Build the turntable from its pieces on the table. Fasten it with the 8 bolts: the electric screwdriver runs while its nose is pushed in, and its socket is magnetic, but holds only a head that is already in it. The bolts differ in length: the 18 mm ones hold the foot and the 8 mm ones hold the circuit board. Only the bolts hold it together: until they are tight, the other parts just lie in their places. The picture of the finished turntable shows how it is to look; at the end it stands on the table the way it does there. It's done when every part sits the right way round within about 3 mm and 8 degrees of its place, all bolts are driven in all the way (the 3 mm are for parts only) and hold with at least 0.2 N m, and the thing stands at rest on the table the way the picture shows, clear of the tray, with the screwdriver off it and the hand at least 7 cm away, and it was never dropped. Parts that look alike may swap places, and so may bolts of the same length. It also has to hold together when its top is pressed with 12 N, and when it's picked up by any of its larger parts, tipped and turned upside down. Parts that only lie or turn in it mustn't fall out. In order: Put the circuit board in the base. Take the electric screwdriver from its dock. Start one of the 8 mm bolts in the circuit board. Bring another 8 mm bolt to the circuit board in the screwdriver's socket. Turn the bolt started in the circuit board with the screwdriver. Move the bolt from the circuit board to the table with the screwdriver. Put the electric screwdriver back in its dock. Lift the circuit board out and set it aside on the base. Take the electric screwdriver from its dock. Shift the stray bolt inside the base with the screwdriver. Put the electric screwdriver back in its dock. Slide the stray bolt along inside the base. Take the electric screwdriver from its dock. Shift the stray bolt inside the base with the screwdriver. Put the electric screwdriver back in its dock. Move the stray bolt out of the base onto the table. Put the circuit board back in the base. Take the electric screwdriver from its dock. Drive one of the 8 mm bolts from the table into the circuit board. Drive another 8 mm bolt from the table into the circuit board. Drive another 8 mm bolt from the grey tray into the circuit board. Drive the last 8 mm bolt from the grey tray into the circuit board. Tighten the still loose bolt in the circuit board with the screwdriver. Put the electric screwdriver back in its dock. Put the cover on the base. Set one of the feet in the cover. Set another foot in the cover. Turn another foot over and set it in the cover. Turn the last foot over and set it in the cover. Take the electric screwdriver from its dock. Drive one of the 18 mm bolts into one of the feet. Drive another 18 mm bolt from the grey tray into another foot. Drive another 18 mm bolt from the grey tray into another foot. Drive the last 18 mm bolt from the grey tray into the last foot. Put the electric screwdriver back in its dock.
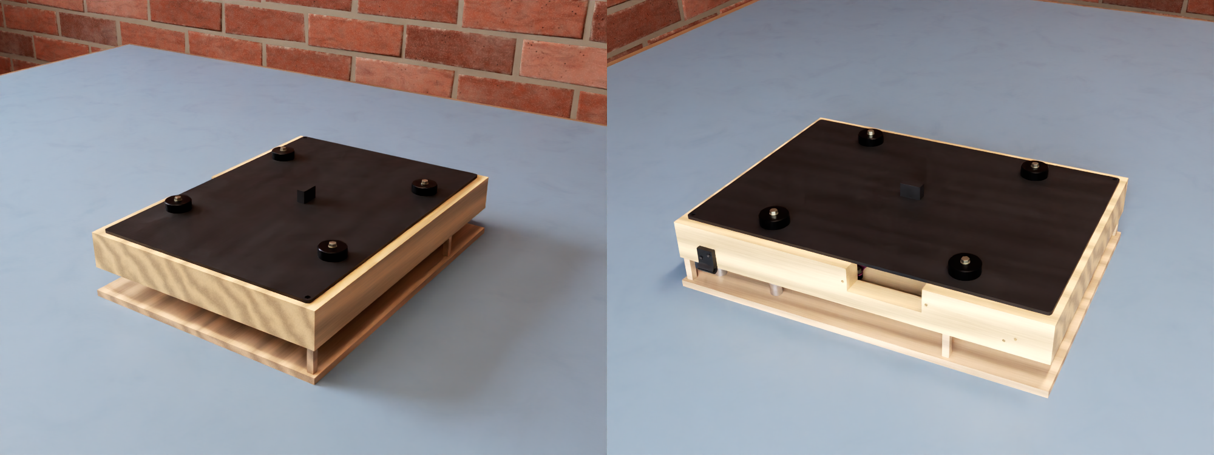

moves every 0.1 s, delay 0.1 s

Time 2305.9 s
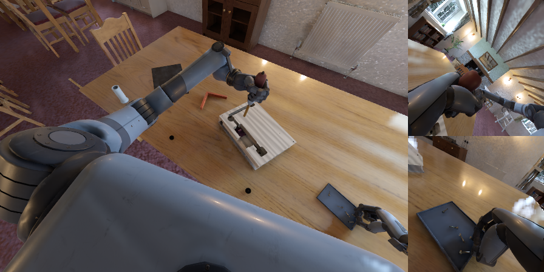C562 R652661244478597511554503584000t517541607i524549608m506544571r487541563e598566162 L546584327508499400400500492000t538441605i524463570m506464570r488468564e448592317 E521562

Rt501496500i501506500m500500503r500499503 Li499493486m502492488r501490490
Rt501493501i501510501m500500504r500500504 Li499492487m502492489r501490490
Rr500500503 Li499492487m502492489r501490491
Rt500495501 Li499492487m502492489r501490491
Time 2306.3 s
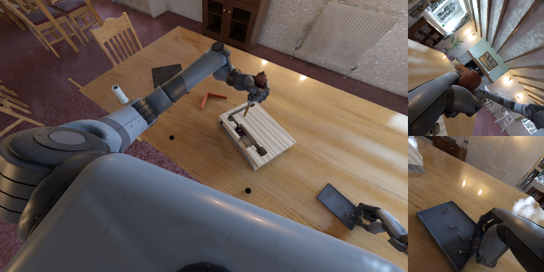C562 R652661244478597511554503584000t518537607i525557609m506544574r487540566e598567162 L546584327508499400400500492000t538441605i524463570m506464570r488468564e448592317 E521562

Rt499496501 Li499493487m502492488r501490491
Li499493487m502492488r501490491
Li499493487m502492488r501490491
Rt499498501 Li499493486m502492489r501490491
R500500500 Li499493486m502492489r501490490
R500499500t499498502 Li499492487m502492488r501490490
R500497500500501500500 Li499492487m502492488r501490490
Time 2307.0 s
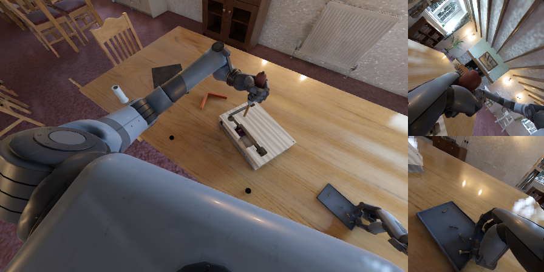C562 R652661244478597510554503584001t517534607i525559609m506544575r487540567e598566162 L546584327508499400400500492000t538441605i524463570m506464570r488468564e448592317 E521562

R500494500500502500500 Li499492487m502492488r501490491
R500491499500506500500 Li499493487m502492489r501490491
R500490498500513500500t500501499 Li499493487m502492489r501490491
R500489498500519500500 Li499493486m502492488r501490491
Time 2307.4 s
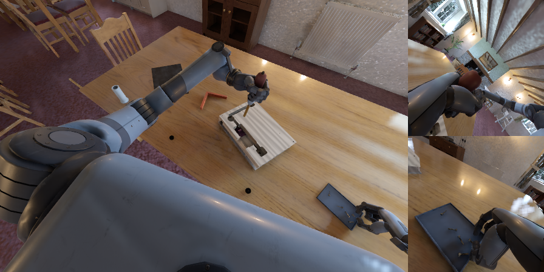C562 R652658243479597512560504580003t517532609i525559609m506544575r487540567e596565160 L546584327508499400400500492000t538441605i524463570m506464570r488468564e447592317 E521562

R501487497500523500500 Li499493486m502492488r501490490
R501487497501523500500 Li499492487m502492488r501490490
R502490498501518499500 Li499492487m502492488r501490490
R501494499500512499500 Li499492487m502492489r501490491
